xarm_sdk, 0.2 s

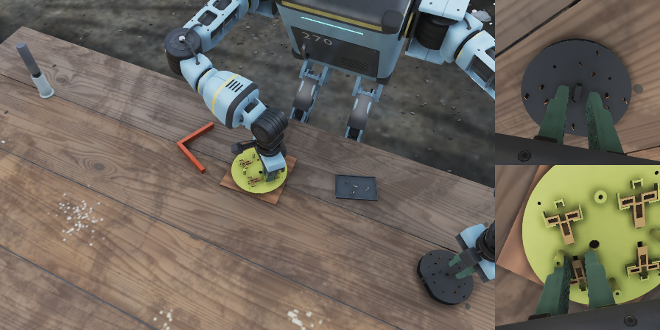R 490 -33 27, 0 0 -100, -68 -73 0, 17. L 565 492 63, 4 -18 -98, 69 72 -10, 20. Base. Camera 1140 252 1068, -51 -27 -82, -44 90 -3
right.set_servo_cartesian([490.2, -33.3, 27.4, 179.8, -0.1, -43.2])
right.set_gripper_position(132)
left.set_servo_cartesian([565.4, 491.6, 62.6, -174.0, 8.5, 137.1])
left.set_gripper_position(154)
base.move(0.0, 0.0, 0.0)

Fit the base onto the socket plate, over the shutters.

right.set_servo_cartesian([490.0, -32.8, 28.9, 179.8, 0.0, -43.2])
right.set_gripper_position(178)
left.set_servo_cartesian([565.6, 491.1, 60.1, -174.0, 8.5, 137.1])
base.move(0.0, -0.2, 0.0)
